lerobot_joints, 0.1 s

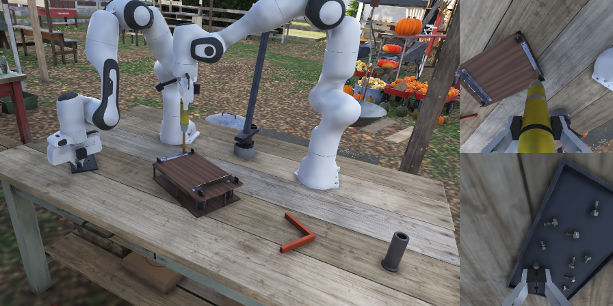R joints -20 28 3 138 -6 15 -89, 526 -491 17, 0 0 -100, -98 21 0, 2. L joints 49 4 15 121 -1 56 16, 303 -138 287, 0 1 -100, -75 -66 -1, 34. Camera 1263 511 648, -82 -38 -43, -45 89 8
{"right_j1.pos": -19.5, "right_j2.pos": 27.8, "right_j3.pos": 3.0, "right_j4.pos": 137.8, "right_j5.pos": -5.7, "right_j6.pos": 14.7, "right_j7.pos": -89.4, "right_grip.pos": 2, "left_j1.pos": 49.4, "left_j2.pos": 3.9, "left_j3.pos": 14.9, "left_j4.pos": 120.8, "left_j5.pos": -1.3, "left_j6.pos": 55.5, "left_j7.pos": 16.4, "left_grip.pos": 42}

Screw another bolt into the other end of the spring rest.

{"right_j1.pos": -19.6, "right_j2.pos": 27.8, "right_j3.pos": 3.0, "right_j4.pos": 137.7, "right_j5.pos": -5.7, "right_j6.pos": 14.7, "right_j7.pos": -89.4, "right_grip.pos": 0, "left_j1.pos": 49.4, "left_j2.pos": 4.0, "left_j3.pos": 14.9, "left_j4.pos": 120.8, "left_j5.pos": -1.2, "left_j6.pos": 55.5, "left_j7.pos": 16.5, "left_grip.pos": 0}
